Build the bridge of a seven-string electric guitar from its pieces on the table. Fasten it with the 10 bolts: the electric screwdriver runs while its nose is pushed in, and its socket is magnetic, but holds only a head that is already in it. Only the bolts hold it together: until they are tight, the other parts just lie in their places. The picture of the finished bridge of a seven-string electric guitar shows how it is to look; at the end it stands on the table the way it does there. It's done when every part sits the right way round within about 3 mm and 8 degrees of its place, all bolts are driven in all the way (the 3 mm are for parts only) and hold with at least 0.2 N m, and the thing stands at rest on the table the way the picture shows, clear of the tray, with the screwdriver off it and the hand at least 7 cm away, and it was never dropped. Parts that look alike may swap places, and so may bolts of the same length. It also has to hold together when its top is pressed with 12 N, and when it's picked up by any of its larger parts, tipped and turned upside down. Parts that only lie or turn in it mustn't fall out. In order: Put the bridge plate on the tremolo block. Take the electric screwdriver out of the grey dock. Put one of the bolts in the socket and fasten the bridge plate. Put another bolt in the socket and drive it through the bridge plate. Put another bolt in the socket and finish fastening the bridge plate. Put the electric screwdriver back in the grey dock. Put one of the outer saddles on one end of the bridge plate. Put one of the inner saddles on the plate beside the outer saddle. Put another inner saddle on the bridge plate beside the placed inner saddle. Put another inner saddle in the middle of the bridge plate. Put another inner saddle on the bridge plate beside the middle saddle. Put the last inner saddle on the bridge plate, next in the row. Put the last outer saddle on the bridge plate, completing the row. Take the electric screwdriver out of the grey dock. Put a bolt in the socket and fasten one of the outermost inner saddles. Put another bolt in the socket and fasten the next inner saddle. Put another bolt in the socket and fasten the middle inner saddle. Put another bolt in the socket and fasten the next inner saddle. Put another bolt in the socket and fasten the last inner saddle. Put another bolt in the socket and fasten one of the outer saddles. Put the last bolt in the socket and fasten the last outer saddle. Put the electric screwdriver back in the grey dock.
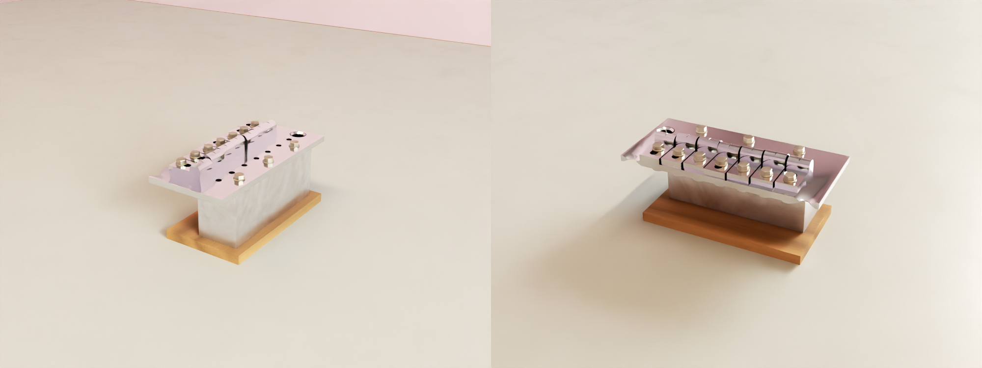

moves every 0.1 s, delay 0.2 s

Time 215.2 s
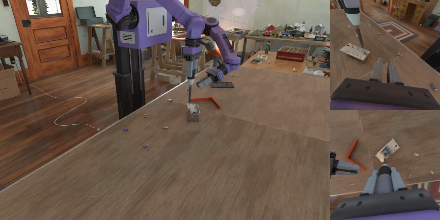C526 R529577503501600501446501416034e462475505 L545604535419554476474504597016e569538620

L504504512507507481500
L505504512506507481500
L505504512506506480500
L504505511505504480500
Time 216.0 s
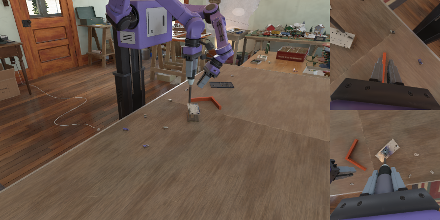C526 R529577503501600501446501416034e462475505 L547606542450586498490497599016e569520617

L506503509502499479500
L506502508501499479500
R499498500500500499500 L506501508500498479500
L506500508499498479500
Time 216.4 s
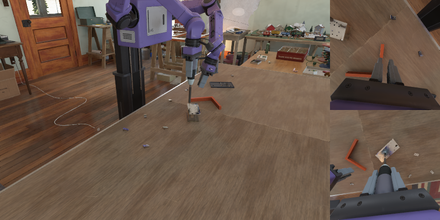C526 R529578503501600501446501416034e463474505 L549608546477597501488496599016e564506613

L504500506499498485500
hold
L501500501500500498500
R501499501
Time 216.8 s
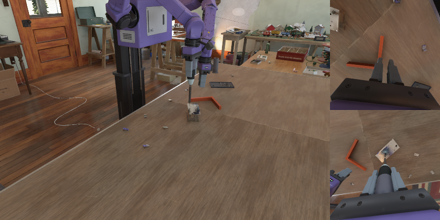C526 R529577503502600501446502416034e462474505 L550608548500600500485500599016e557497609

hold
hold
hold
hold
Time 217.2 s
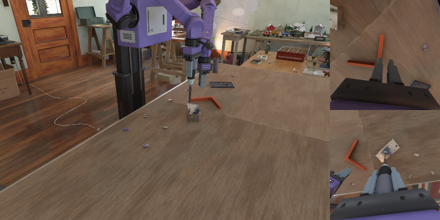C526 R529577503502600501446502416034e462474505 L551608548500600500486500599016e557497609

hold
hold
hold
hold
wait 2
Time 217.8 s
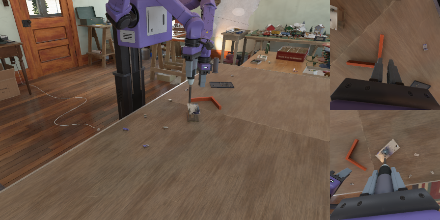C526 R529577503502600501446502416034e463474505 L551608548500600500486500599016e557497609

hold
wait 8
R500501501
R499503501
R499503501
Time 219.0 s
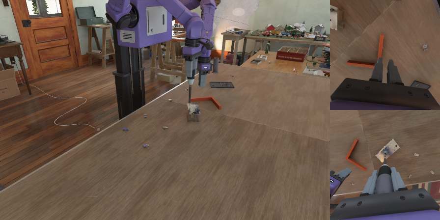C526 R529577503502600501446502416034e463474505 L551608548500600500486500599016e557497609

R499502500
hold
R500501501
R500501501
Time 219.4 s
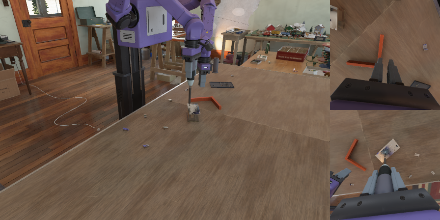C526 R529579503502600501446502416034e463474505 L551608548500600500486500599016e557497609

R500501501
R500501500
R500501501
hold
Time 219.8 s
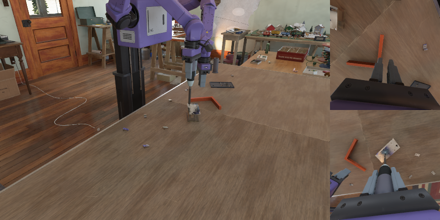C526 R529580503502600501446502416034e464475505 L551608548500600500486500599016e557497609

R499500501
R499500501
hold
R500501500
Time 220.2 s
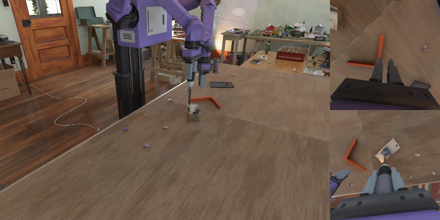C526 R529580503502600501446501416034e464475505 L551608548500600500486500599016e557497609

R500501501
R500501501
R500499501
hold
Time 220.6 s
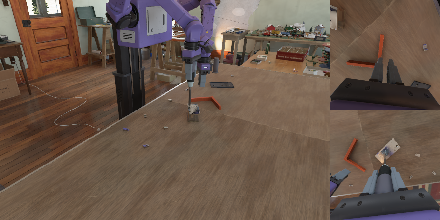C526 R529581503502600500446501416034e464475505 L551608548500600500486500599016e557497609

R500499500
hold
hold
hold
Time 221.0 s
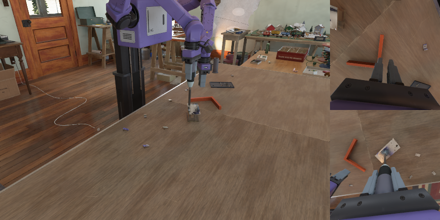C526 R529581503502600501446501416034e464475505 L551608548500600501486500599016e557497609

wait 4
R499500501
R499504501
R499506501
R500507500
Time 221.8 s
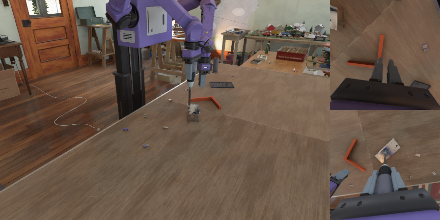C526 R529581503502600500446501416034e464475505 L551608548500600500486500599016e557497609

R500505500
hold
hold
R500504500
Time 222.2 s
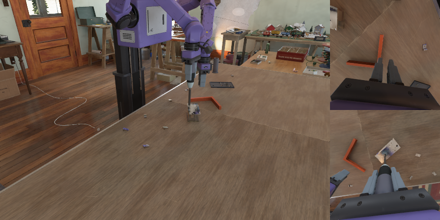C526 R529582503502600500446501416034e465475505 L551608549500600500486500599016e557497609

hold
R500505500
hold
hold
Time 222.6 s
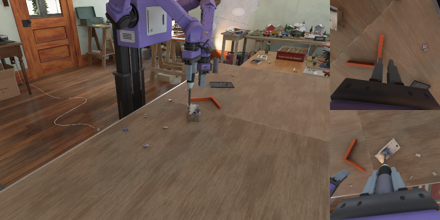C526 R529582503502600500446501416034e465475505 L550608549500600500486500599016e557497609

hold
hold
hold
hold
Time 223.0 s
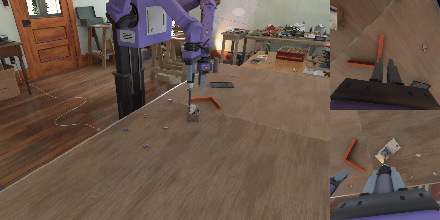C526 R529582503502600500446501416034e465475505 L550608549500600500486500599016e557497609

hold
R499505500
hold
hold
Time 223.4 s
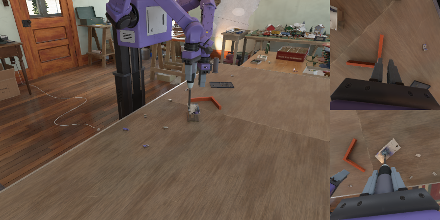C526 R529582503502600500446501416034e465475505 L550608549500600500486500599016e557497609

hold
hold
R500505500
hold
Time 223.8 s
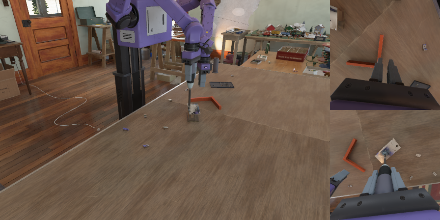C526 R529582503502600500446501416034e465475504 L551608549500600500486500599016e557497609

hold
hold
hold
hold
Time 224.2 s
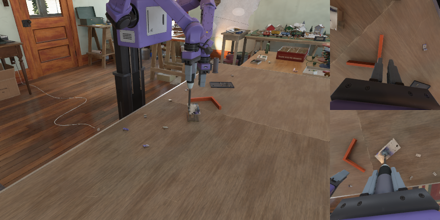C526 R529582503502600500446501416034e465476504 L550608549500600500486500599016e557497609

hold
R499505500
hold
hold
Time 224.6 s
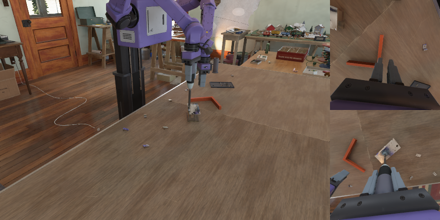C526 R529582503502600500446501416034e465476504 L550608549500600500486500599016e557497609

hold
hold
hold
hold
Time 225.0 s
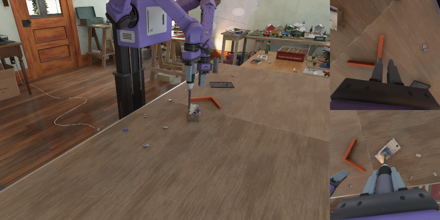C526 R529583503502600500446501416034e465476504 L551608549500600500486500599016e557497609

hold
R500505501
hold
hold
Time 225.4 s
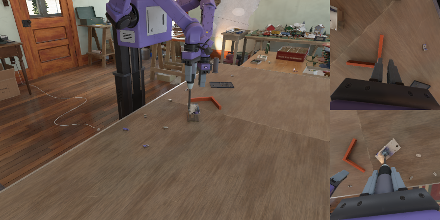C526 R529583503502600500446501416034e465476504 L551608549500600500486500599016e557497609

hold
hold
hold
hold
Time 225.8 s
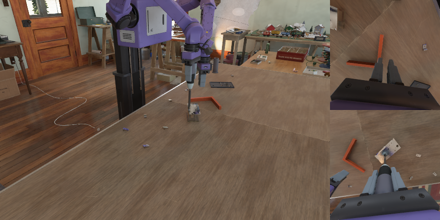C526 R529583503502600500446501416034e465476505 L550608549500600500486500599016e557497609

Re506498504
hold
hold
hold
hold
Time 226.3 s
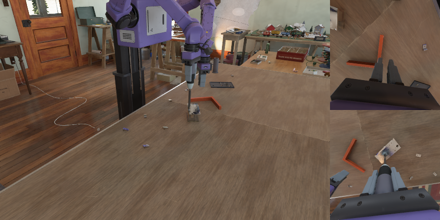C526 R529583503502600500446501416034e466475506 L550608549500600500486500599016e557497609

hold
hold
hold
hold
hold
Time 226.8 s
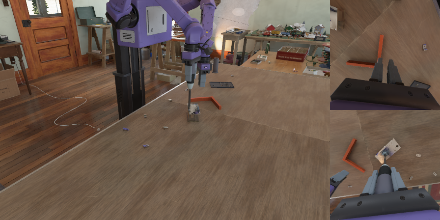C526 R529583503502600500446501416034e466474506 L550608549500600500486500599016e557497609

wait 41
R499504500
R499496500
R500485500
R500474500
R499465501
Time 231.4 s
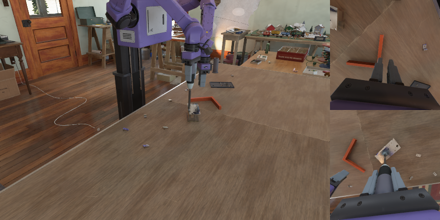C526 R529582503502600500446501416034e466474506 L551608549500600500486500599016e557497609

R499467501
R499474501
R500483500
R501489500
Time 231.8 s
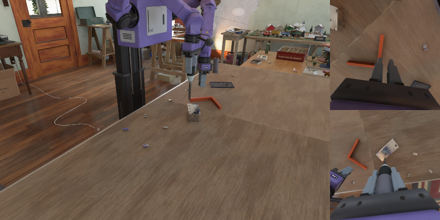C526 R529571503502600501446502416034e460470508 L551608548500600500486500599016e557497609

R501493500
R500496500
hold
hold
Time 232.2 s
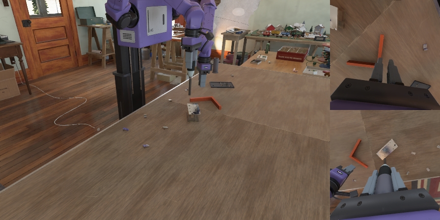C526 R529568503502600501446502416034e459469508 L551608548500600501486500599016e557497609

hold
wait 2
B500500502
R503499503 L502500503500499500500 B500500509
R508499506500498500500 L505500507500498500500 B500500521
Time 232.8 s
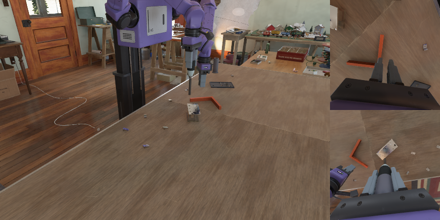C526 R529567503502600501446502416034e459469508 L551608548500600500486500599016e557497609

R516499511500496500500 L510500513500496500500 B500500533
R521498515499495500500 L513500518500495500500 B500500543
R522498517499494500500 L513500520500494500500 B500500552
R520498517499495500500 L511499519500495500500 B500500560
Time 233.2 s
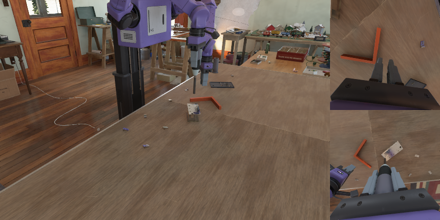C526 R537567508502600501452502412034e467469509 L555608555500600501478499598016e558496615

R517498517500495500500 L508500518500495500500 B500500567
R514499515500496500500 L506499516500496500500 B500500573
R511499514500496500500 L504500515500496500500e504496511 B500500577
R508499512500497500500 L503500513500497500500 B500500579
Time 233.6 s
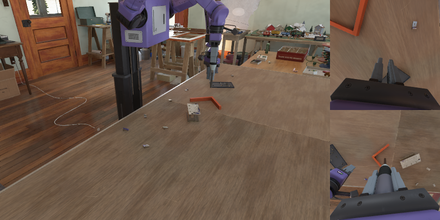C526 R565567534501600501478501402034e499471518 L569608584500600501452499588016e557493642

R504498509500498499500 L501500509 B500500579
R501498505 L500499505500499500500 B500500578
R499498501 L499499500 B500500575
R498498497 L499499497500500500500 B500500570
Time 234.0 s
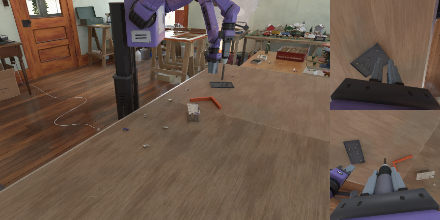C526 R584567565501600501505501400034e523471531 L575608614500600501430499572016e549492667

R497499492500501500500 L500500493500502500500 B500500564
R496499488500503500500 L500500490500503500500 B500500556
R496499484500504500500 L501500486500503500500 B500500548
R495499481500504500500 L502499484500504500500 B500500538
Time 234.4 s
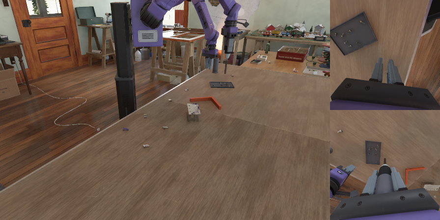C526 R592567590501600501525501403034e538471544 L573608636499600500418499557016e538493682

R495499478500504500500 L502499481500505500500 B500500527
R495499474500505500500 L503499478500505499500 B500500515
R494499473500506501500 L503500476500506500500
R495499474500506500500 L504500478500505500500 B502500500
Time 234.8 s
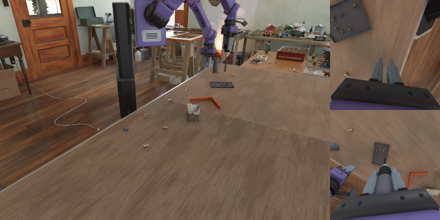C526 R593567596501600501530501405034e542470546 L572608642499600500415499553016e533495684

R495499479500504500500 L502500483500504500500e503508492 B504500499
R497499488500503500500 L502500490500503499500 B506500499
R499499495 L501500496 B507500499
B509500500
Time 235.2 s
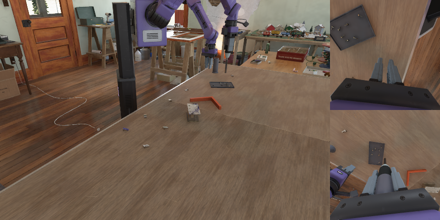C526 R592567589501600502524501403034e540469541 L574608636499600500418499557016e535497681

L500500500500500500500 B510500500
B510500500
B509500500
B508500500
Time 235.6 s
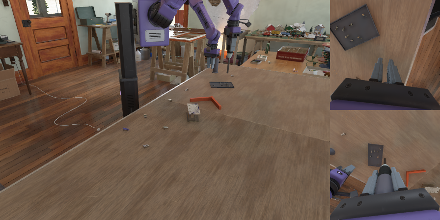C526 R596567588501600501523501403034e544469541 L578608635500600500419500558016e539497681

R499498501 B506500500
B505500500
hold
hold
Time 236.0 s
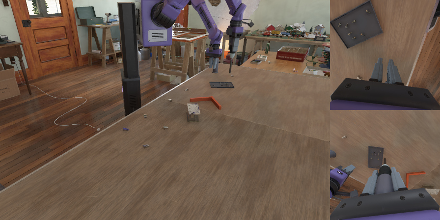C526 R599567589501600501523501403034e547469542 L581608636500600500419500558016e542497682

hold
hold
hold
hold
